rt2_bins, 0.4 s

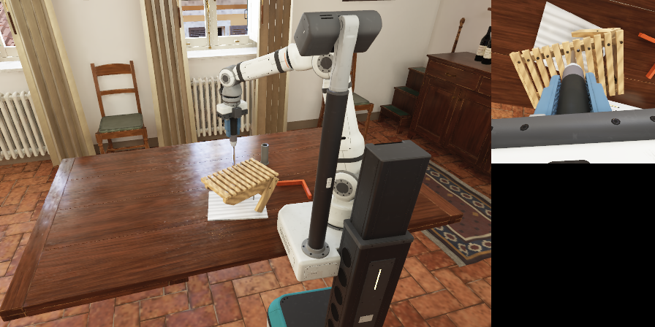R 369 348 329, 0 0 -100, 38 -93 0, 31. Base. Camera -795 508 874, 85 -15 -50, -18 -98 0

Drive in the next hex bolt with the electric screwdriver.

0 131 122 128 128 128 97 254 128 128 128
